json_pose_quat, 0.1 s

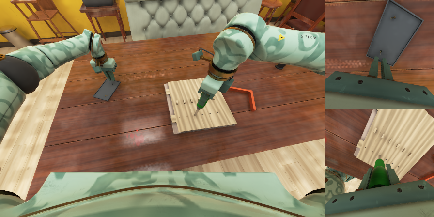R 412 -158 165, -1 0 -100, 79 -61 0, 37. L 649 304 36, 1 1 -100, 9 100 1, 10. Base. Head 0 60. Camera 173 0 501, 50 0 -87, 0 -100 0
{"right": {"position": [0.412, -0.158, 0.165], "rotation": [0.000, -0.897, -0.443, 0.003], "gripper": 0.037}, "left": {"position": [0.649, 0.304, 0.036], "rotation": [0.003, 0.044, 0.999, 0.004], "gripper": 0.010}, "base": [0.000, 0.000, 0.000], "head": [0.001, 1.046]}

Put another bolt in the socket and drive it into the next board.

{"right": {"position": [0.412, -0.158, 0.162], "rotation": [0.002, -0.897, -0.443, 0.004], "gripper": 0.020}}
